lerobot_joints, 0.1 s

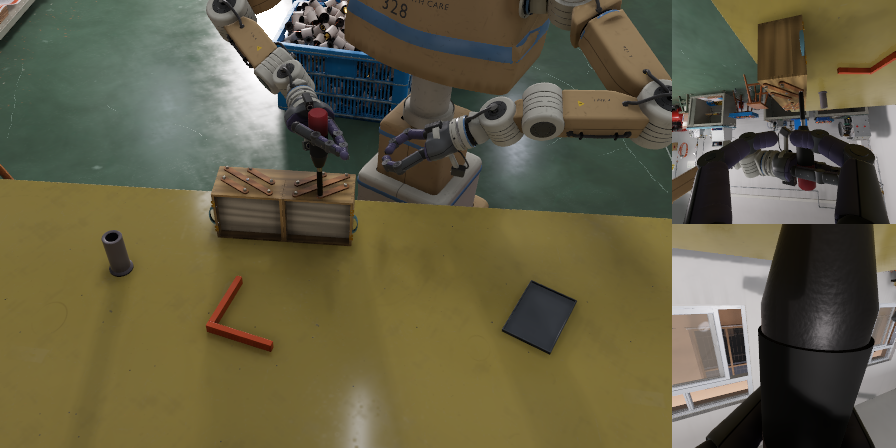R joints 63 25 -89 98 18 -19 -27, 526 50 1053, 64 77 0, -77 64 2, 0, tips 0 24 142, 0 31 157. L joints 62 57 -70 123 -34 -3 -17, 395 96 981, 30 -81 -50, 94 35 0, 12, tips 0 14 130, 0 -14 131. Torso joints 497. Base. Camera 1282 576 1781, -60 -39 -70, -56 83 1
{"right_j1.pos": 63.3, "right_j2.pos": 24.9, "right_j3.pos": -89.4, "right_j4.pos": 98.1, "right_j5.pos": 18.1, "right_j6.pos": -18.6, "right_j7.pos": -27.1, "right_grip.pos": 0, "right_thumb_x.pos": 0.0, "right_thumb_y.pos": 24.4, "right_thumb_z.pos": 142.3, "right_index_x.pos": 0.0, "right_index_y.pos": 30.7, "right_index_z.pos": 157.3, "left_j1.pos": 62.1, "left_j2.pos": 56.8, "left_j3.pos": -70.4, "left_j4.pos": 123.0, "left_j5.pos": -34.5, "left_j6.pos": -3.2, "left_j7.pos": -16.9, "left_grip.pos": 9, "left_thumb_x.pos": 0.0, "left_thumb_y.pos": 14.2, "left_thumb_z.pos": 130.0, "left_index_x.pos": 0.0, "left_index_y.pos": -14.1, "left_index_z.pos": 130.7, "t1.pos": 496.7, "forward.pos": 0.0, "left.pos": 0.0, "turn_left.pos": 0.0}

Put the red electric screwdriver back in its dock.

{"right_j1.pos": 63.1, "right_j2.pos": 24.8, "right_j3.pos": -89.4, "right_j4.pos": 97.9, "right_j5.pos": 18.5, "right_j6.pos": -18.3, "right_j7.pos": -27.4, "right_grip.pos": 0, "right_thumb_x.pos": 15.0, "right_thumb_y.pos": 57.3, "right_thumb_z.pos": 108.4, "right_index_x.pos": -17.0, "right_index_y.pos": -29.4, "right_index_z.pos": 135.3, "left_j1.pos": 62.1, "left_j2.pos": 56.8, "left_j3.pos": -70.4, "left_j4.pos": 123.0, "left_j5.pos": -34.5, "left_j6.pos": -3.2, "left_j7.pos": -17.0, "left_grip.pos": 9, "left_thumb_x.pos": 0.0, "left_thumb_y.pos": 14.0, "left_thumb_z.pos": 130.1, "left_index_x.pos": 0.0, "left_index_y.pos": -14.1, "left_index_z.pos": 130.6, "t1.pos": 496.7, "forward.pos": 0.0, "left.pos": 0.1, "turn_left.pos": 0.0}
